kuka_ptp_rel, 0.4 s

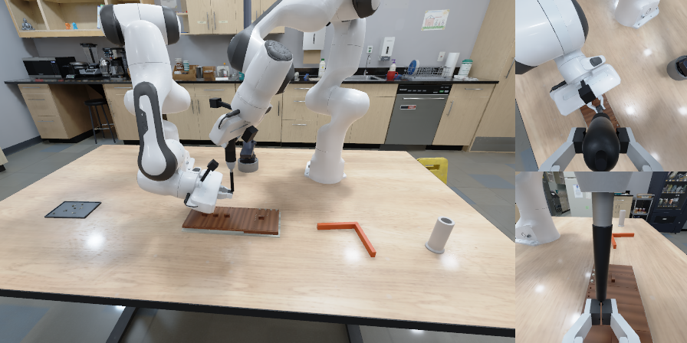R joints 25 24 2 144 108 72 12, 389 -13 101, -8 97 -23, 100 9 0, 2. L joints 41 -9 -2 139 43 50 -105, 390 3 287, -23 -48 -84, -90 44 0, 33. Camera 1050 144 532, -88 -8 -46, -9 100 -1

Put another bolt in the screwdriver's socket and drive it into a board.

R: GRIP(0.4)
L: PTP_REL {A1 -0.11, A2 0.25, A3 -0.26, A4 -0.50, A5 -0.80, A6 1.26, A7 -1.65}
L: GRIP(1.4)
